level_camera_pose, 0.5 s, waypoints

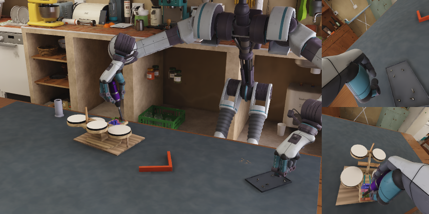R -203 595 1627, 22 98 1, -85 20 -48, 25, tips 22 35 153, 34 81 155, 9 80 154. L 444 716 1159, 0 100 0, 78 0 63, 0, tips 24 -44 134, 27 -72 136, 9 -54 93. Base. Camera 1547, 0 37 93, 100 0 0
R449649657522598501415520452025t500500500i500500500m500500500 L611679540500600500578500563000t500500500i500500500m500500500 B500500500

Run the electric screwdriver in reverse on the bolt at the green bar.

R449649657522597500433516427011t503524493i498486496m500489496 Lt500500499 B500501500
